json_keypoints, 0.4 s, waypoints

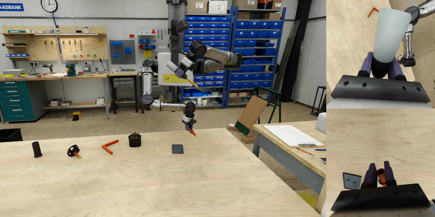R 318 143 82, -6 -4 -100, -60 80 0, 20. L 574 92 533, -10 -57 -82, -98 18 0, 37. Base. Camera 1669 213 689, -93 -19 -32, -19 98 -1
{"right": {"points": [325.2, 148.0, 201.5, 330.2, 127.4, 81.7, 306.2, 159.4, 81.9]}, "left": {"points": [585.7, 160.4, 631.1, 545.6, 97.5, 532.8, 602.1, 87.5, 533.0]}, "base": [0.0, 0.0, 0.000]}

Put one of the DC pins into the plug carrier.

{"right": {"points": [365.2, 79.9, 238.4, 333.9, 61.7, 123.5, 329.2, 81.1, 123.5]}, "left": {"points": [586.4, 160.9, 631.8, 564.5, 94.6, 533.7, 584.2, 91.1, 533.8]}}
